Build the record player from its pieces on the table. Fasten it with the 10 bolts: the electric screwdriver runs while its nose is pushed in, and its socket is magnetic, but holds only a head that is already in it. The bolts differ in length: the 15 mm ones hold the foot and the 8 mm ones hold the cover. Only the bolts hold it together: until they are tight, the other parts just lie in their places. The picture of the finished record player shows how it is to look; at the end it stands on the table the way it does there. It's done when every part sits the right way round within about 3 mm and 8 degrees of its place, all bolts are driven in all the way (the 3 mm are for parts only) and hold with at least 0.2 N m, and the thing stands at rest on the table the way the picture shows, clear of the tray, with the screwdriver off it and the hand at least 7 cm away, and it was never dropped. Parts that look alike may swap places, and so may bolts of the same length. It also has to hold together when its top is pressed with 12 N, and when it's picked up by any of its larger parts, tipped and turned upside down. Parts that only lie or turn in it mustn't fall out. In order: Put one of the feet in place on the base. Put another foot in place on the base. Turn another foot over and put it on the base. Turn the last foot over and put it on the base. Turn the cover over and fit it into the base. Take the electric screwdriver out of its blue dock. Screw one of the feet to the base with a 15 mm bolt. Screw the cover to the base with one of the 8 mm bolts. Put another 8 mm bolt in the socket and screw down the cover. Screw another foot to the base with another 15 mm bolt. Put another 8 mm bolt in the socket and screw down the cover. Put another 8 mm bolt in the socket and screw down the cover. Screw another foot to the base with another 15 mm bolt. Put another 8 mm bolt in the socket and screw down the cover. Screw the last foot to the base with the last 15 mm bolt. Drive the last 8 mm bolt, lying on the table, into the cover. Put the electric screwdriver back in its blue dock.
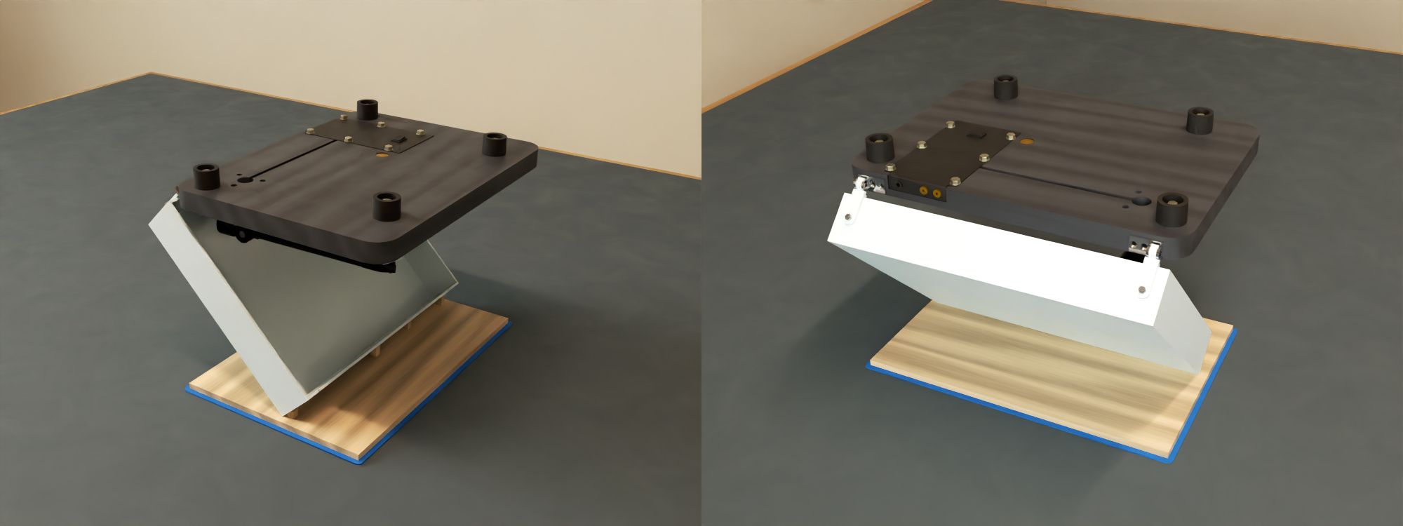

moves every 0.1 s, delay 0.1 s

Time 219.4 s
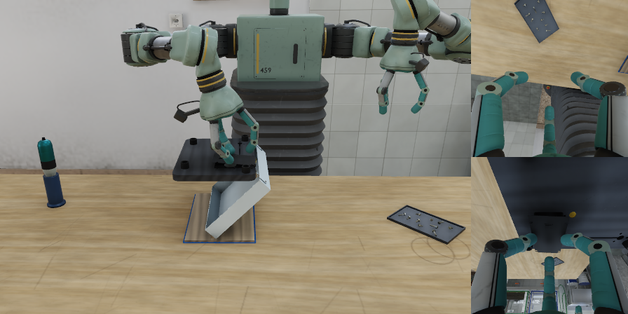C522 R500580457530595499550485585044t500468646i525515645m475514645e439528515 L599564495499600500420500439078t500547646i541477647m459476646e656530529

R499501506499503496500
R498502507498503495500
R498502506499503495500
R498503504
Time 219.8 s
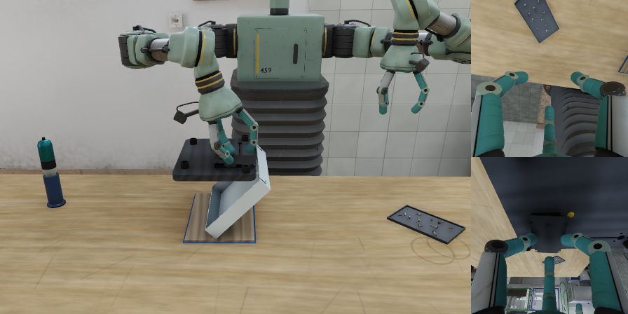C522 R500580459534594497551484584044t500468646i525515645m475514645e435531517 L599564495499600500420500439078t500547646i541477647m459476646e656530529

R500504502
hold
R500501499
R499500499
